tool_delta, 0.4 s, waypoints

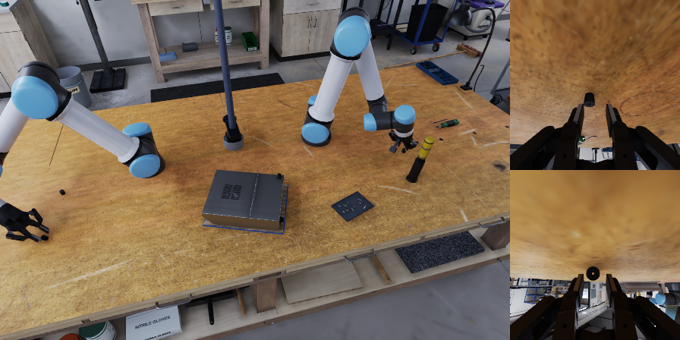R -830 969 692, 76 61 -22, 27 0 96, 32. L 682 947 1157, 36 86 36, -70 -1 72, 32. Camera 999, -1 69 73, 100 2 0

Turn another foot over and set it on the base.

R485501498500546500500 L500500500
